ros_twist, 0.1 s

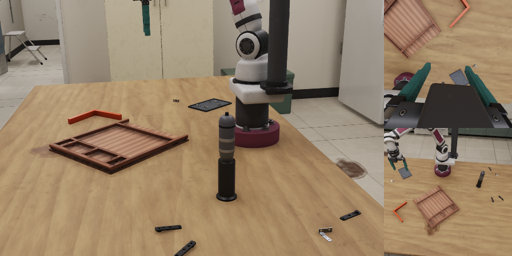R 295 -271 1070, 0 0 -100, 1 -100 0, 80. Camera 360 1285 1254, -13 -94 -33, -99 14 -2

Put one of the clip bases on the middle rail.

twist: {linear: {x: 0.111, y: 0.078, z: -0.015}, angular: {x: -0.08, y: -0.09, z: 0.09}}
gripper: {position: 0.080}
